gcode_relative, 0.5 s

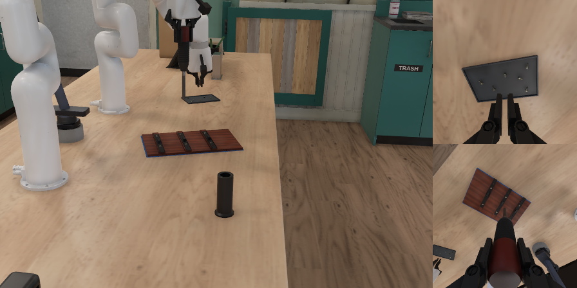R 401 -30 370, 0 0 -100, -64 -77 0, 34. L 384 521 89, 0 11 -99, -95 -30 -4, 7. Camera 629 -1479 593, -8 93 -37, 100 9 2

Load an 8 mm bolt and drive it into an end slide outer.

T1 G91 G1 X0.0 Y-0.1 Z0.0 A0.0 B0.0 C0.0 S0.0
T2 G91 G1 X-1.2 Y5.2 Z-41.3 A0.3 B0.1 C0.8 S8.6
